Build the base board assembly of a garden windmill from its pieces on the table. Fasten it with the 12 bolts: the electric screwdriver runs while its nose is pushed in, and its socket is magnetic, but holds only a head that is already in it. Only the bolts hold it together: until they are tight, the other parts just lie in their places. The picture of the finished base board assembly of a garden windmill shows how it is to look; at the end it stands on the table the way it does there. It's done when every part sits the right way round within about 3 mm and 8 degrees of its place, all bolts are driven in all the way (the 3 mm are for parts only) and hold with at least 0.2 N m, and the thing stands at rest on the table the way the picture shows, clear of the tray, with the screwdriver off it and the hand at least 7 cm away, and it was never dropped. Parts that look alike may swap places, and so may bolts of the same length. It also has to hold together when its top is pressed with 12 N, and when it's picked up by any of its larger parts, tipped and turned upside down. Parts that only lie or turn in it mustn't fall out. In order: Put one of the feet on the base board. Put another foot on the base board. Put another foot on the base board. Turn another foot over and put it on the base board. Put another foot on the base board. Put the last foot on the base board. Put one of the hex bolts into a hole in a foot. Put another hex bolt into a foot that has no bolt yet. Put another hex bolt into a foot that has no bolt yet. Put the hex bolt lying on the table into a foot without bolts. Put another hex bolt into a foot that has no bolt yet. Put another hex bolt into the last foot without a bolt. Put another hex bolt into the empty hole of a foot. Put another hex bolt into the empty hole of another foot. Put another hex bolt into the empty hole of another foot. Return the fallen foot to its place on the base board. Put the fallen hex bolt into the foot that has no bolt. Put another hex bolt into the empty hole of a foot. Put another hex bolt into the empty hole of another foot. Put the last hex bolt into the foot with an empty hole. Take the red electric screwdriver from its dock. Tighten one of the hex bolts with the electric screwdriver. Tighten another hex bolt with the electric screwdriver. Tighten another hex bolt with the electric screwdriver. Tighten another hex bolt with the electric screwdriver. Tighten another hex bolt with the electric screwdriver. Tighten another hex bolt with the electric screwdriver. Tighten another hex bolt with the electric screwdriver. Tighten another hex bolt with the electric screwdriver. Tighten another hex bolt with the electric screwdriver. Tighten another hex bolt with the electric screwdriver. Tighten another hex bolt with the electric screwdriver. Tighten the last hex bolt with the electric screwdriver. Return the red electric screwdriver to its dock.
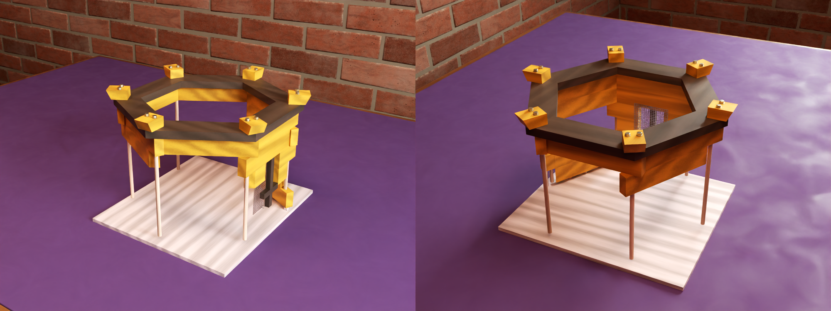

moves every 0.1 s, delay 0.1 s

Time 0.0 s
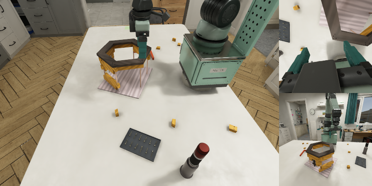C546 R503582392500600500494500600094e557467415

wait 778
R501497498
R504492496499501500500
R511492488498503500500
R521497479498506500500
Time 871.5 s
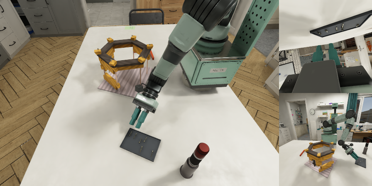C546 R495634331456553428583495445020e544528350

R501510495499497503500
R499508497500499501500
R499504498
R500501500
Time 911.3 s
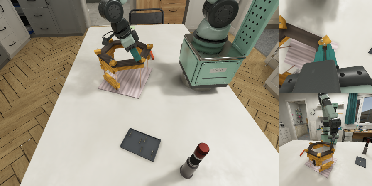C546 R499595399540591510523500403010e525486426

hold
hold
hold
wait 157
R500497500
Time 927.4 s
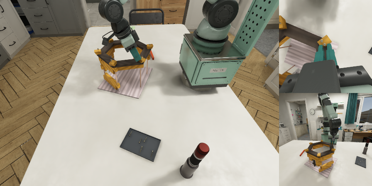C546 R499595399540591510523500403010e525486426

R498491500
R496485498500501501500
R495481495501504502500
R495483491503509503500
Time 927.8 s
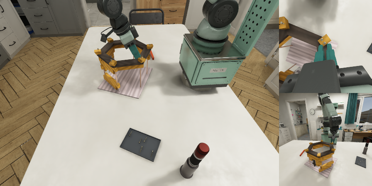C546 R498591399540591509522500402010e526484427

R495490487504514505500
R495497483504516506500
R496502480504517506500
R496505479504517506510
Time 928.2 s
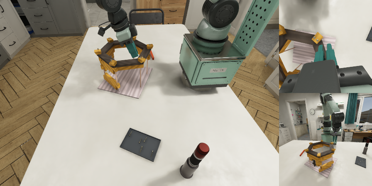C546 R496587392534594507501507400010e529482423

R494507477504517505500e500502482
R493509475503517505500
R494511474503517505500
R494512473504517505500
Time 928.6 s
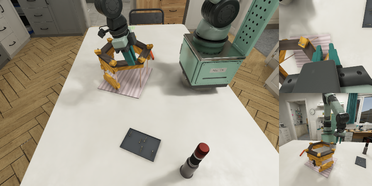C546 R493591381528596504471512405020e529483414

R494514472503518505500
R495516472503518504500
R494517473503517504500
R495518473503517504500
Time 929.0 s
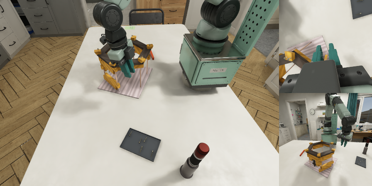C546 R490597370523597502448514416020e527487408

R495518473503518504500
R496519472502518504500
R498520472502518504500
R499521474503518504500
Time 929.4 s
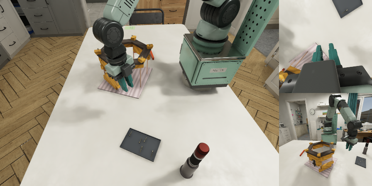C546 R488605358518598501427514434020e525493398

R500521475503518504500
R501522475503518504500
R502523476502517504500
R503525476502517504500
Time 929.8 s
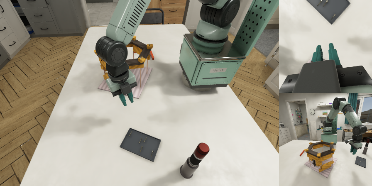C546 R488615346513599501411512457020e525500387

R504525477502518504500
R503525478502518504500
R502526478503518504500
R502525480503517504500
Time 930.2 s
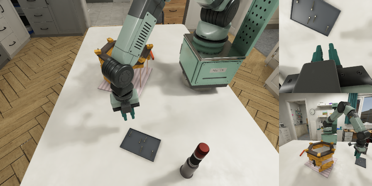C546 R490626336508600502402508483020e527508375

R502525482502516505500
R501522486501514505500
R500519488501512503500
R499516492501509502500
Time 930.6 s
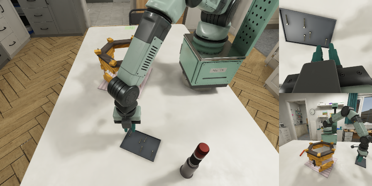C546 R490636329502600504400502507020e530518365

R499514496501505502500e505513490
R500511497
hold
R500501500
